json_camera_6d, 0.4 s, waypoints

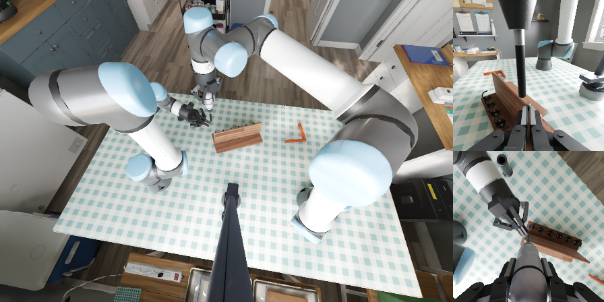R -78 -226 650, -1 41 91, 82 -52 24, 35. L -106 -152 818, 89 45 6, -40 83 -39, 2. Camera 842, 0 -42 -91
{"right": {"position": [-0.078, -0.226, 0.650], "rotation": [-0.577, -0.749, 0.325, 0.817, -0.523, 0.243], "gripper": 0.035}, "left": {"position": [-0.106, -0.152, 0.818], "rotation": [0.224, -0.320, -0.921, -0.396, 0.833, -0.386], "gripper": 0.002}}

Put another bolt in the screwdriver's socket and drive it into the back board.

{"right": {"position": [-0.080, -0.220, 0.654], "rotation": [-0.570, -0.753, 0.327, 0.821, -0.517, 0.241], "gripper": 0.026}, "left": {"position": [-0.106, -0.152, 0.818], "rotation": [0.224, -0.320, -0.921, -0.396, 0.833, -0.386], "gripper": 0.000}}
